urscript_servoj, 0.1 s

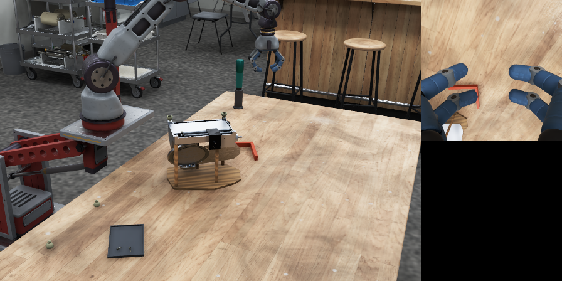R joints -42 38 72 1 68 13, 789 447 262, 1 3 -100, 88 47 2, 51, tips 18 -38 140, 18 28 131, -18 30 131, -18 -27 131. Torso joints 380. Base. Camera 1390 -1491 825, -36 84 -40, 91 41 2
servoj([-0.7276, 0.6713, 1.2571, 0.0182, 1.1873, 0.2342])
rq_move(153)
set_thumb([0.018, -0.038, 0.140])
set_index([0.018, 0.028, 0.131])
set_middle([-0.018, 0.030, 0.131])
set_ring([-0.018, -0.027, 0.131])
set_torso([0.380])
set_base([0.000, 0.000, 0.0000])

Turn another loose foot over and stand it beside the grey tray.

servoj([-0.6481, 0.6438, 1.3062, 0.0202, 1.1711, 0.1882])
rq_move(173)
set_thumb([0.018, -0.029, 0.131])
set_index([0.018, 0.025, 0.131])
set_middle([-0.018, 0.024, 0.131])
set_ring([-0.018, -0.024, 0.130])
set_base([0.000, 0.000, -0.0001])
